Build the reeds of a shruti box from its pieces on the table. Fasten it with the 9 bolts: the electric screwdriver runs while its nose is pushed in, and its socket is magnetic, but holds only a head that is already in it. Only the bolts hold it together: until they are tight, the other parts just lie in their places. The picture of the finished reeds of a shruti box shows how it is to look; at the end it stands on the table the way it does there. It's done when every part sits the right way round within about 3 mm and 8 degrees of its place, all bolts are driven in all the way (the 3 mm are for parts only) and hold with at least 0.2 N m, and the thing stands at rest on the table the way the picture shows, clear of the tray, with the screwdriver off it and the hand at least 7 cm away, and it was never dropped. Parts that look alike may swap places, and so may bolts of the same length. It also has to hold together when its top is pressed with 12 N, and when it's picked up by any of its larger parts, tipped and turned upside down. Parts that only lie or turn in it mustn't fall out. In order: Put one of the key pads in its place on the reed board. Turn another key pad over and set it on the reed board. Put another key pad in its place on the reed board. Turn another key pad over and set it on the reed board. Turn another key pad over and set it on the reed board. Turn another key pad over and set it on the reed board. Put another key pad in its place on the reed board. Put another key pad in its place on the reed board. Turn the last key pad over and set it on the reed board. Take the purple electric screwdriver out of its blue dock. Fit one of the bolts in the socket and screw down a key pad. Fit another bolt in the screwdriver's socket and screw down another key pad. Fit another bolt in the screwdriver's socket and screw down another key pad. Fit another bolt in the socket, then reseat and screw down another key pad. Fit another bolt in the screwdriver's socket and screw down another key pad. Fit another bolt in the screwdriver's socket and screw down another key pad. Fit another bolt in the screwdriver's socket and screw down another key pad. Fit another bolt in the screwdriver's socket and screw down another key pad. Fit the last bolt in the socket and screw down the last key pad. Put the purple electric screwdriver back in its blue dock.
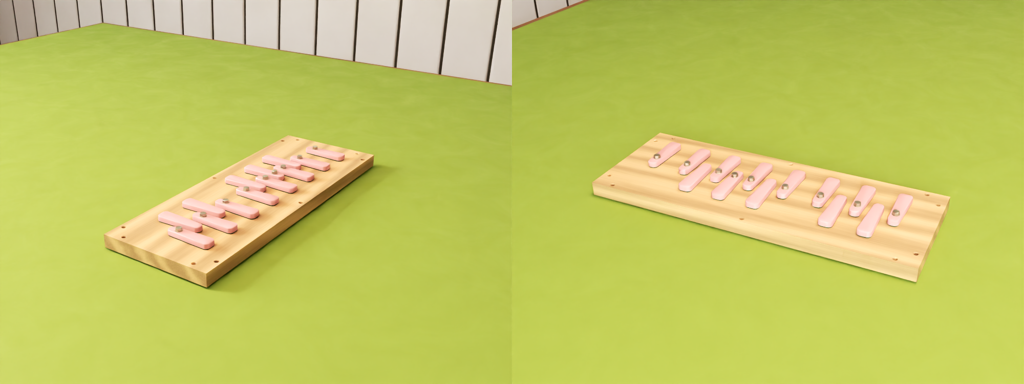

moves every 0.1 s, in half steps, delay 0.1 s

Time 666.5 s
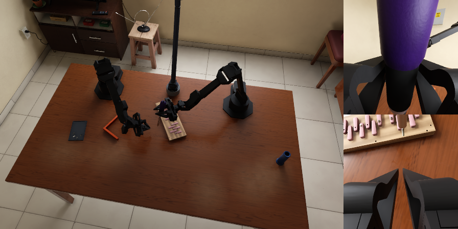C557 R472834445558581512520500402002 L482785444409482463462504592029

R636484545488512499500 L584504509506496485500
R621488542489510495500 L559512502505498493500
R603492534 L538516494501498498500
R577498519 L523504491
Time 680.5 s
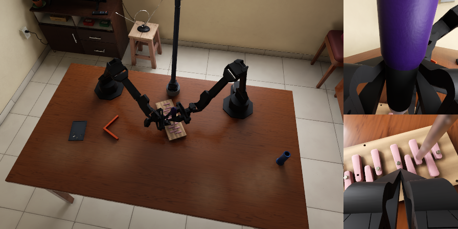C557 R500842455559581502512494401000 L495802444408499460460505592029

hold
hold
hold
hold
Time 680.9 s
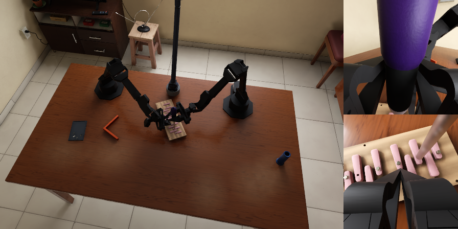C557 R500842455559581502512494401000 L495802445408499461461505592029

hold
L503518502
hold
hold
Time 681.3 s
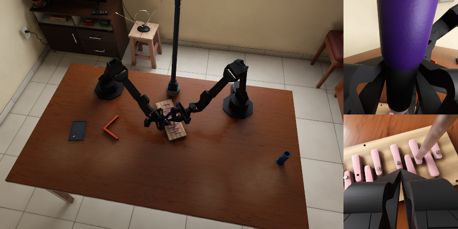C557 R500842455559581502512494401000 L495802445408499461461505592029

L503520502
hold
hold
hold
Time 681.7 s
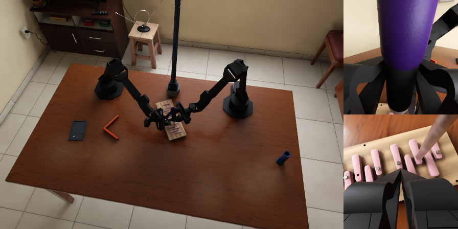C557 R500842455559581502512494401000 L495802445408499461461505592029

hold
hold
L502520501
hold
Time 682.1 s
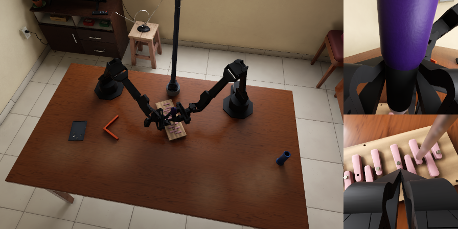C557 R500842455559581502512494401000 L495802445408499461461505592029

hold
hold
hold
hold
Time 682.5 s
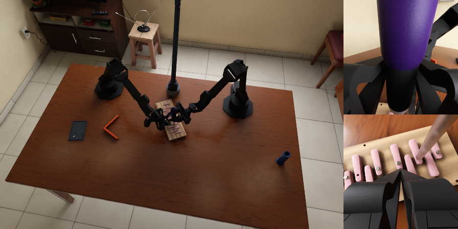C557 R500842455559581502512494401000 L495802445408499461461505592029

hold
L503518502
hold
hold
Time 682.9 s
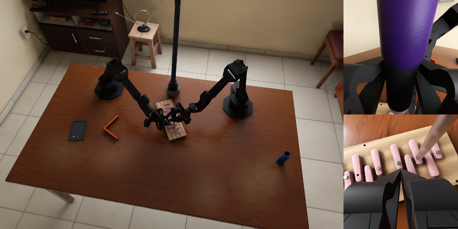C557 R500842455559581502512494401000 L495803445408499461461505592029

hold
hold
L503520502
hold
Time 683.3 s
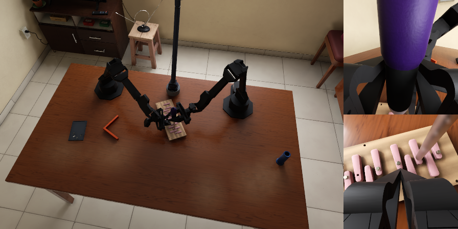C557 R500842455559581502512494401000 L495803445408499461461505592029

hold
hold
hold
hold
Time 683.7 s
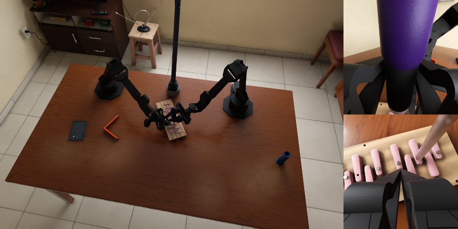C557 R500842455559581502512494401000 L495803444408499461461505592029

hold
hold
L503518502
hold
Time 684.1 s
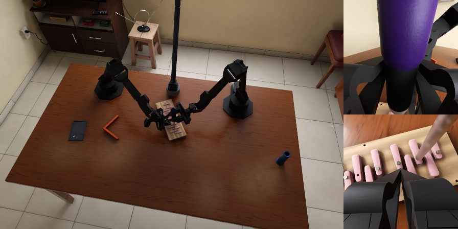C557 R500842455559581502512494401000 L495803444408499461461505592029

L502520501
hold
hold
hold
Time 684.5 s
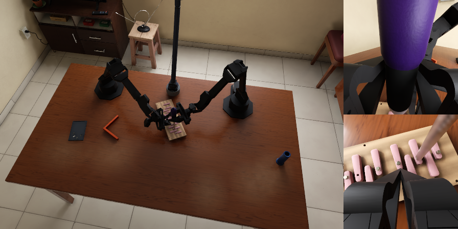C557 R500842455559581502512494401000 L495803444408499461461505592029

hold
hold
L502512501502500497500
L497478501498500503500
